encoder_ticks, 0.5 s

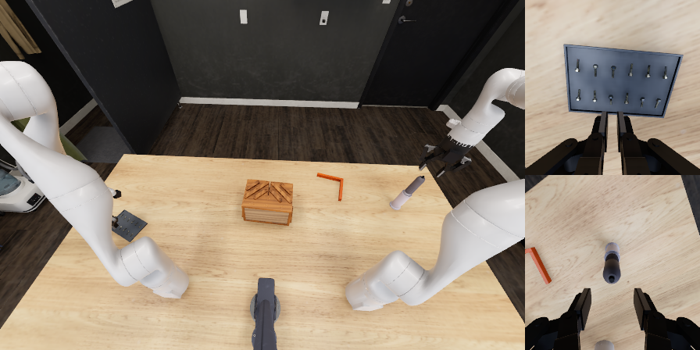R joints -47 24 -19 84 8 73 -2, 439 -593 1030, 0 0 -100, -50 -87 0, 50. L joints -40 32 22 120 -16 32 92, 251 641 824, -6 1 -100, -33 -94 1, 11. Camera -83 4 1581, 64 4 -77, 6 -100 0
1509,2322,1837,3009,2136,2876,2027,50,1597,2413,2303,3416,1865,2407,3096,11

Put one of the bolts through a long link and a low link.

1509,2322,1837,3009,2136,2876,2027,50,1600,2435,2300,3416,1858,2386,3084,11
